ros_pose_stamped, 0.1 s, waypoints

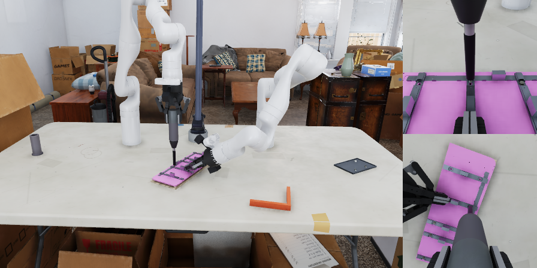R 378 -73 230, -1 0 -100, -15 -99 0, 38. L 413 -7 41, -40 -75 -53, -88 47 -1, 0. Camera 1581 91 585, -94 -4 -33, -5 100 0
right_pose: {position: {x: 0.3775, y: -0.0734, z: 0.2298}, orientation: {x: -0.997, y: 0.077, z: 0.004, w: 0.000}}
right_gripper: {position: 0.0379}
left_pose: {position: {x: 0.4134, y: -0.0071, z: 0.0411}, orientation: {x: 0.449, y: -0.750, z: 0.253, w: 0.415}}
left_gripper: {position: 0.0000}

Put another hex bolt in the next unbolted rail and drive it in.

right_pose: {position: {x: 0.3776, y: -0.0733, z: 0.2264}, orientation: {x: -0.997, y: 0.080, z: 0.002, w: -0.001}}
right_gripper: {position: 0.0284}
left_pose: {position: {x: 0.4142, y: -0.0052, z: 0.0333}, orientation: {x: 0.453, y: -0.752, z: 0.249, w: 0.410}}
